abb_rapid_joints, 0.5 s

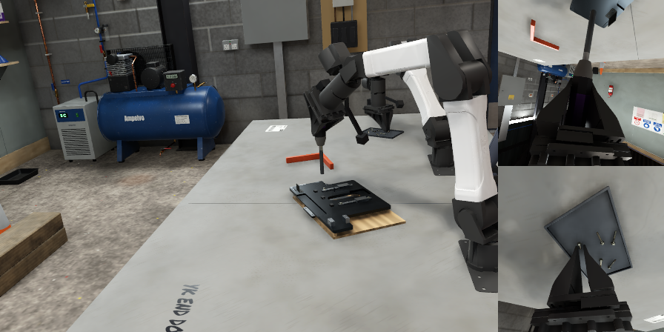R joints -66 45 66 69 90 -19, 215 -685 15, 0 1 -100, 73 68 0, 10. L joints 44 10 90 27 89 -1, 410 -37 195, 57 -56 -61, 70 71 0, 30. Camera 276 1222 540, 25 -91 -32, -97 -23 -10
T_ROB_R: MoveAbsJ [-66.1,45.3,65.6,69.4,90.0,-19.0], vmax, fine, tool0;
T_ROB_R: g_MoveTo 10.0;
T_ROB_L: MoveAbsJ [43.8,10.3,90.5,26.7,89.5,-0.5], vmax, fine, tool0;
T_ROB_L: g_MoveTo 29.7;

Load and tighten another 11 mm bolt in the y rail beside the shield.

T_ROB_R: MoveAbsJ [-66.1,45.3,65.5,69.0,89.9,-18.8], vmax, fine, tool0;
T_ROB_R: g_MoveTo 4.7;
T_ROB_L: MoveAbsJ [43.8,10.2,90.4,26.7,89.5,-0.5], vmax, fine, tool0;
T_ROB_L: g_MoveTo 19.7;
